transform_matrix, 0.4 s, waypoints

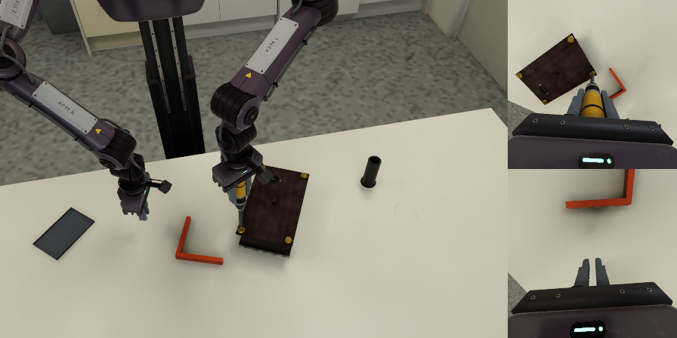R 423 -131 82, 0 0 -100, 95 -31 0, 11. L 532 123 244, 0 0 -100, 46 -89 0, 30. Base. Camera 1161 30 1100, -63 13 -77, 21 98 -1
right matrix: 0.311 0.950 -0.002 0.423 0.950 -0.311 -0.004 -0.131 -0.004 -0.001 -1.000 0.082; gripper: 0.011
left matrix: 0.890 0.455 0.001 0.532 0.455 -0.890 0.002 0.123 0.001 -0.001 -1.000 0.244; gripper: 0.030
base: 0.000 0.000 0.000

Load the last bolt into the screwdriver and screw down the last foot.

right matrix: 0.311 0.950 0.000 0.422 0.950 -0.311 0.006 -0.130 0.006 -0.002 -1.000 0.083
left matrix: 0.890 0.456 0.003 0.531 0.456 -0.890 -0.004 0.124 0.001 0.005 -1.000 0.243; gripper: 0.000
